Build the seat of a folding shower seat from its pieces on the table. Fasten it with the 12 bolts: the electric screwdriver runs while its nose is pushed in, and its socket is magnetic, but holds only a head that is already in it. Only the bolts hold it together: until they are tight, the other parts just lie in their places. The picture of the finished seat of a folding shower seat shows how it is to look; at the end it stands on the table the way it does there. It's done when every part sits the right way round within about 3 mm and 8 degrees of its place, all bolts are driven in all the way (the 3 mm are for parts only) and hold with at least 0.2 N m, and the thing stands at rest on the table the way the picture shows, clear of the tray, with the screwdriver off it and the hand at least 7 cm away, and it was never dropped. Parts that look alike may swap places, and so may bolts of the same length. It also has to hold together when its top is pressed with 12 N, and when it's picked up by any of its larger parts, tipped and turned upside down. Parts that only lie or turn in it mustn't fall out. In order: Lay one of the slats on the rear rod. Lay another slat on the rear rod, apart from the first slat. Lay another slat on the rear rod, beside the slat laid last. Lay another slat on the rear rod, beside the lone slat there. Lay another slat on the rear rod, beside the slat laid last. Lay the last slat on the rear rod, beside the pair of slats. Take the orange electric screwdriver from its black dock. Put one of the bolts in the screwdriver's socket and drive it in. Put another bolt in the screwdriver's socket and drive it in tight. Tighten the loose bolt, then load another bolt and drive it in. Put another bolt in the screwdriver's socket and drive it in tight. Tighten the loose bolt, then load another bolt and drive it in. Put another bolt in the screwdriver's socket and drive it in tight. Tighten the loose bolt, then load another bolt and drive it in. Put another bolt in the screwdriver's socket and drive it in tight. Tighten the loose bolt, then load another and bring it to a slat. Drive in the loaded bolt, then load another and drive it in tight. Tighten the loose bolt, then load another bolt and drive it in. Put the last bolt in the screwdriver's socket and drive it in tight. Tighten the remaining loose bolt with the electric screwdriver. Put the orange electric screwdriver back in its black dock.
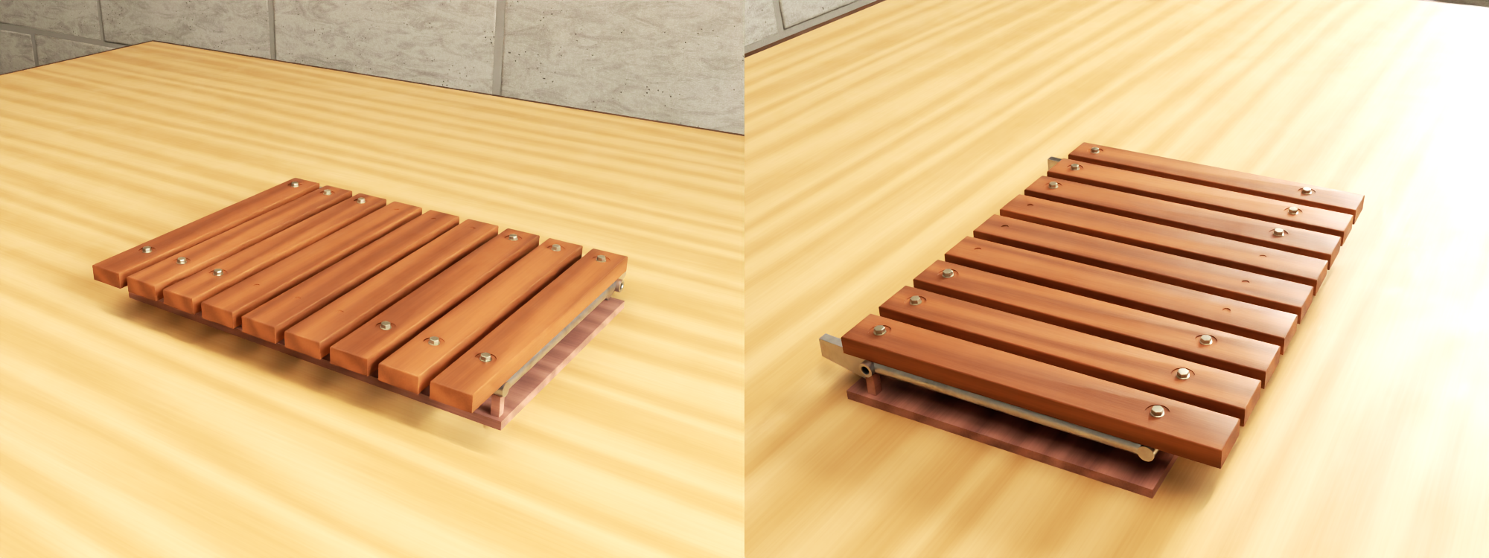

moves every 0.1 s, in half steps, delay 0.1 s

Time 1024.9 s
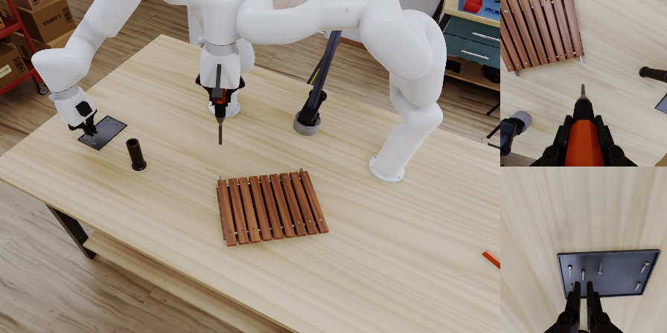C551 R379712454517598494550497587008e456594480 L492649432500600501400500503031e598594428

R500514500
R500512500
R502514500
R500510500
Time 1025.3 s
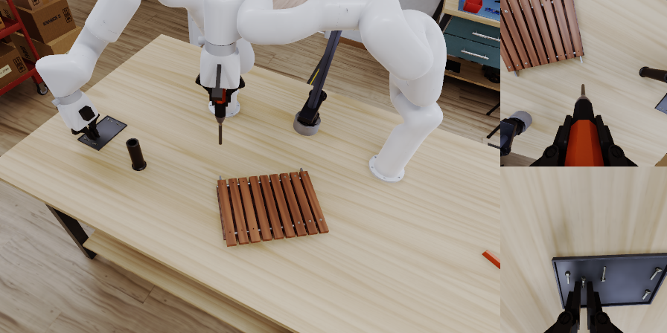C551 R380716454517598493550497587008e454596479 L492649432500600501400500503031e598594428

R498506498
hold
hold
R502506502500500500495
